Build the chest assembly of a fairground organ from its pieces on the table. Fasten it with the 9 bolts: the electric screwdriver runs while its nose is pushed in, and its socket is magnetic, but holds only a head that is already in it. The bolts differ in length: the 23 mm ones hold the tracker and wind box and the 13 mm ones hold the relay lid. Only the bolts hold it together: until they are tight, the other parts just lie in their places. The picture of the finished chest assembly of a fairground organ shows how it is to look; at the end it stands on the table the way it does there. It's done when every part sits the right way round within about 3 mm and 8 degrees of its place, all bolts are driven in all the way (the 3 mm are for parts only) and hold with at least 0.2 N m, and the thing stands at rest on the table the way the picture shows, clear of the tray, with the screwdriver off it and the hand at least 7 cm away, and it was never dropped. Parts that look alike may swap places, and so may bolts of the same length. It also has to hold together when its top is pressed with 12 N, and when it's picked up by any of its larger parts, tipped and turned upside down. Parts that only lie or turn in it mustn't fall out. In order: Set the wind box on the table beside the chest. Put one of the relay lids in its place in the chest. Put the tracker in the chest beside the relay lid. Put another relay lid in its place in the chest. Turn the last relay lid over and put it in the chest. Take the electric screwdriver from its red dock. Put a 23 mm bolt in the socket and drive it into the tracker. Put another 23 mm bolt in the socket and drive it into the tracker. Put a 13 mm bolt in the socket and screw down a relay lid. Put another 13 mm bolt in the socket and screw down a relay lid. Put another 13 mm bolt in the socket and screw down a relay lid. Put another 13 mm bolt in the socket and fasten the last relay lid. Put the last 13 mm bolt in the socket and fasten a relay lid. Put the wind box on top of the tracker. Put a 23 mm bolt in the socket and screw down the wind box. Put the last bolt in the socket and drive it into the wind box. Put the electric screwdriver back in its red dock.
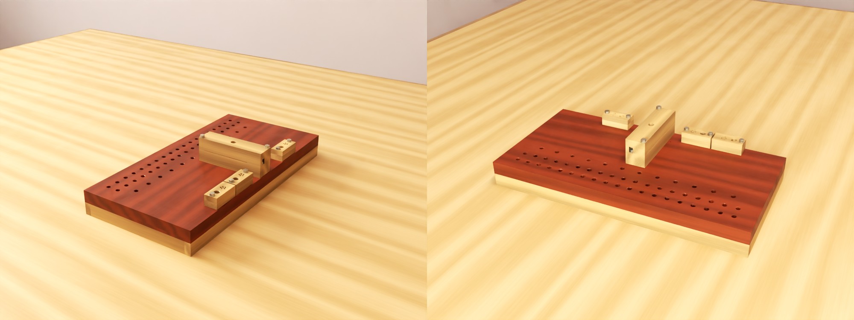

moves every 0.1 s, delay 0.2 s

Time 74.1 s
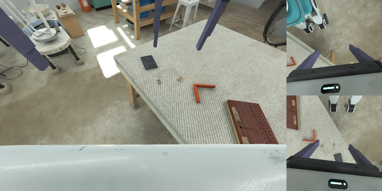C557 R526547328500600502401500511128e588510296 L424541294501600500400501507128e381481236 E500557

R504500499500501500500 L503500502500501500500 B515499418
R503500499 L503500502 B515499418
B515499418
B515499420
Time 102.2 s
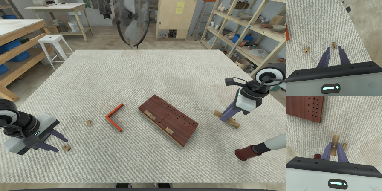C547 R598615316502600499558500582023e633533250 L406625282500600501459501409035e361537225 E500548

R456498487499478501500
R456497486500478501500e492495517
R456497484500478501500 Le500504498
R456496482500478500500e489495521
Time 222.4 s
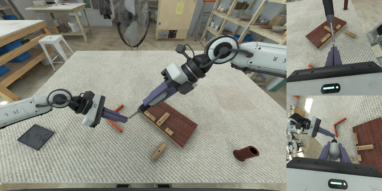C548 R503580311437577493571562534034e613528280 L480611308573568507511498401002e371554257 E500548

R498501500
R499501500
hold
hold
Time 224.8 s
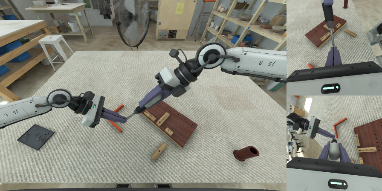C548 R500583312437577493571562534034e611529283 L479612308572569506511497401002e371554257 E500548

R501498500
hold
hold
hold
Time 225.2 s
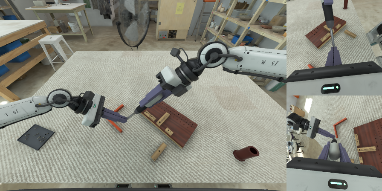C548 R500582312437577493571562534034e611529282 L480611308572569506511497401001e371554257 E500548

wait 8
R500500500
R501498500
R504496500 L501499500
R506494500
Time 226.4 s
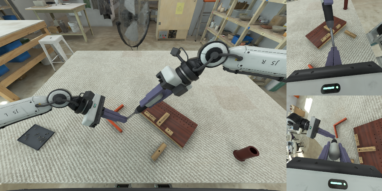C548 R501582312436577493571562534034e611529282 L480611308573568506511498401000e371554257 E500548

R508492499
R508491498500500500500e506494494
R506493497
R505496497 L500501500
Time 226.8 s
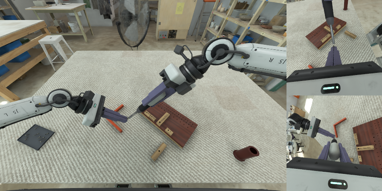C548 R503580311436577493571562534034e613529280 L480611308573568507511498401000e371554257 E500548

R503498498
hold
hold
hold
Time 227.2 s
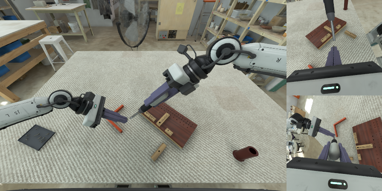C548 R505580310436577493571562534034e615528279 L480612308573568506511497401000e372554257 E500548

hold
hold
hold
hold
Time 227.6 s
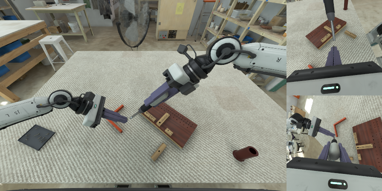C548 R505579310436577493571562534034e615528279 L480612308573568507511498401000e372554257 E500548

hold
hold
hold
hold
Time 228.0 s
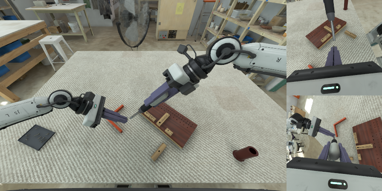C548 R505580310436577493571562534034e615528279 L480612308573568507511498401002e372554257 E500548

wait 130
R499500500
R497501500
R495503501
R494505503
R494505503
R495504502
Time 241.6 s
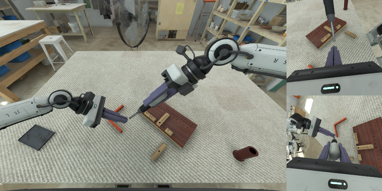C548 R504580311436577493571562533034e614528280 L480612308573568507511498401002e372554257 E500548

R496503501
R497502500
R498501500
hold
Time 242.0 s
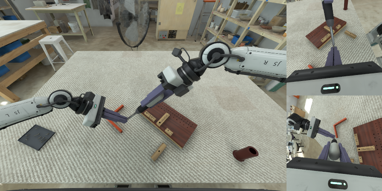C548 R501583312436577493571562534034e612529281 L480612308573568507511498401002e372554257 E500548

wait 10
R499500500
R498501500
R496503499
R495505499
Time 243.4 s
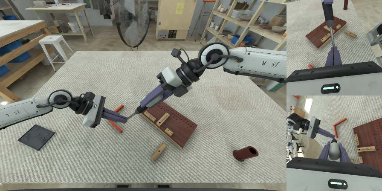C548 R501583312436577493571562534034e612529282 L480612308573568507511498401002e372554257 E500548

R495505499
R495504500
R496503499
hold
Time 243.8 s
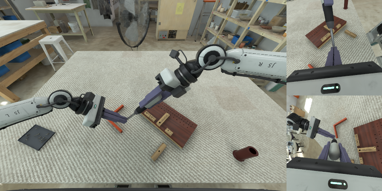C548 R500584312436577493571562534034e611530283 L480612308572569507511498401002e372554257 E500548

R499501499
R501500500
R502499500
R502498500
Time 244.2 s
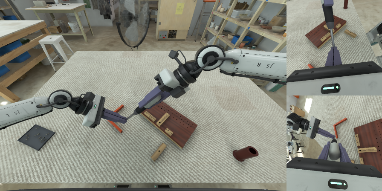C548 R499584312436577493571562534034e611530283 L480613308572569506511497401002e372554257 E500548

R501498500
hold
hold
hold
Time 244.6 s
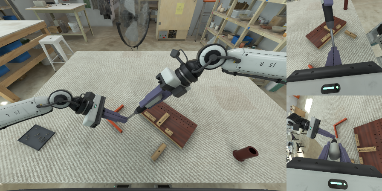C548 R500584312436577493571562534034e611530282 L480612308573568507511498401001e372554257 E500548

hold
hold
hold
hold
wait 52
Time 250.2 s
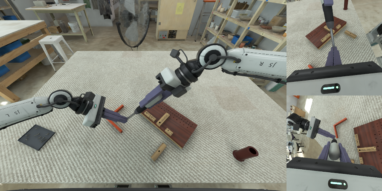C548 R500584312436577493571562534034e611530282 L480612308573568507511498401000e372554257 E500548

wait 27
L500500499500500500516
hold
hold
L500500500
hold
L499499500
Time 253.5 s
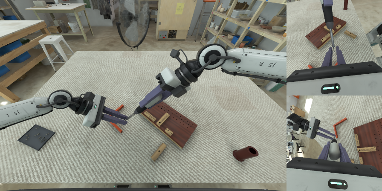C548 R500584312436577493571562534034e611530282 L480612308573568507511498401016e372554257 E500548

R501498500
R503496500 L497497500
R504495500 L494494500
R505494500500500498500 L490493500
R507494501500500495500 L486494499500500501500
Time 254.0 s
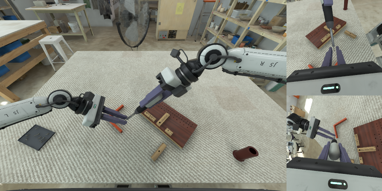C548 R501583312436577493571562534034e612530282 L480611308573568507511498401016e371554257 E500548

R511495501501500490500 L479497499499499503500
R517497501501500483500 L470500499497498505500
R520498502502500477500 L460504498496497507500
R522498503502500472500 L453507497496496509503
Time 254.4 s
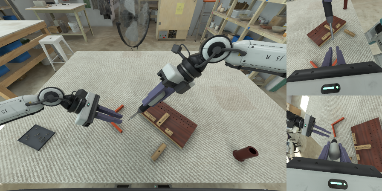C548 R504581312443582494576556534034e611526282 L473609308571570507512497401016e369551253 E500548

R522499503502500472500e465466514 L451508496496496510500
R521500503502500475500 L451508497496496510497
R517504503502500481500 L452508497496496510500
R511508501501500487500 L451508497497496510500
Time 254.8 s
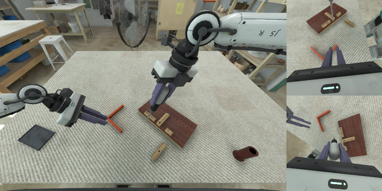C548 R513581313479598496591521535034e599513288 L454612307562578506518493402016e365546244 E500548

R506508500500500493500 L451507497497496510500
R502506500 L453507497496496509500
R500503500 L453507496496496509500
L452507495497496510500
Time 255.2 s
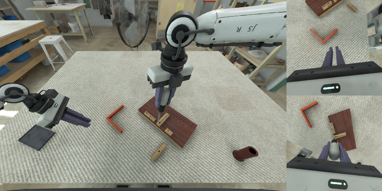C548 R519584314500600498594501535034e590508291 L432616305550587505525491404013e363541237 E500548

L452507495498495510500
L452508496498495510500
L452508496497495510500
L452508496497495510500
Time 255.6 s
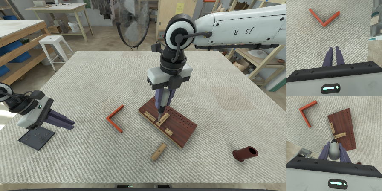C548 R519585314500600498594501535034e590509291 L411619304537593504533491406013e362538232 E500548

L451507496498495510500
L450506497499495510500
L450507497498495510500
L450508497498495510500
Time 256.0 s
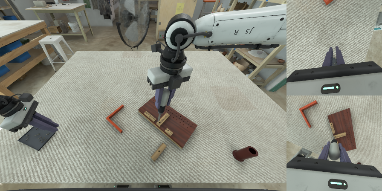C548 R518585314500600498594501535034e590509291 L390623302523597503541493409013e361537229 E500548

L452509497499495510500
L456510496499495510500
L465511497499496508500
L476512499500498505500
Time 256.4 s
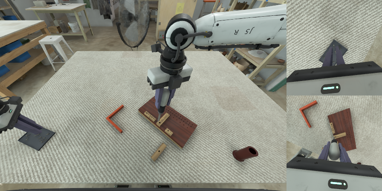C548 R518585314500600498594501535034e590509291 L368626300509600501549497413013e361536228 E500548

L486512499500499503500
L495509499
L499505499
hold
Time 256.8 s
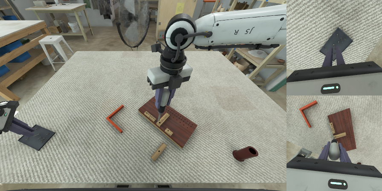C548 R518585314500600498594501535034e590509291 L356632299501600501553500415013e361537229 E500548

hold
hold
hold
hold
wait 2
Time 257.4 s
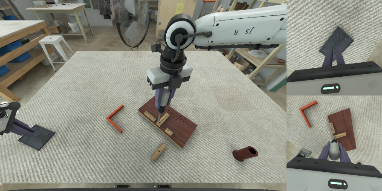C548 R518585314500600498594501535034e590509291 L356633299500600501553501415013e361538229 E500548

hold
hold
hold
hold
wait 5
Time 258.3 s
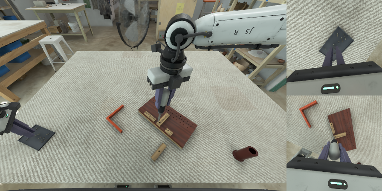C548 R518585314500600498594501535034e590509291 L356633299500600501553501415013e361538229 E500548

hold
hold
hold
hold
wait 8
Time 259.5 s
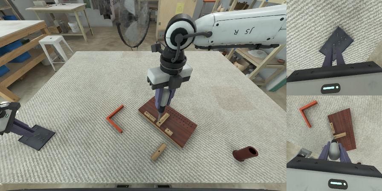C548 R518585314500600498594501535034e590509291 L356633299500600501553501415013e361538229 E500548

hold
hold
hold
hold
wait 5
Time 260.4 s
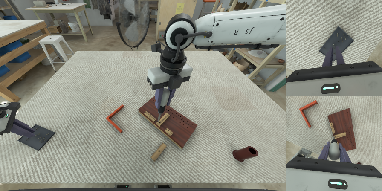C548 R518585314500600498594501535034e590509291 L356633299500600501553501415013e361538229 E500548

hold
hold
hold
hold
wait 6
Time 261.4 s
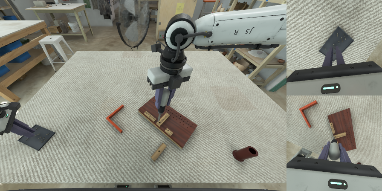C548 R518585314500600498594501535034e590509291 L356633299500600501553501415013e361538229 E500548

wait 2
L500500500500500500496
R500500500 L500502501500501500500
R500502501 L500504501500502500500
R500503501 L500508500500503501505
R500504500 L500510500500503501500
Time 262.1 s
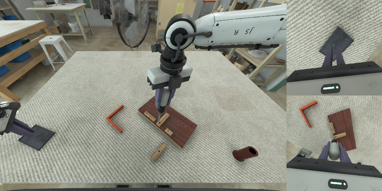C548 R518585314500600498594501535034e590509291 L356633299500600501552501415013e361538229 E500548

R500504500 L501510500500502500500
R500503500 L500509500
R499502499 L499507500
R499502499 L500505500
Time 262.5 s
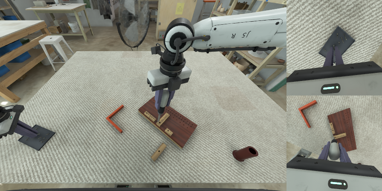C548 R518587314500600498594501535034e590510291 L356637299499600500549501413008e362539231 E500548

L501503500
R500502500500500500500
L500502500500500500492
hold
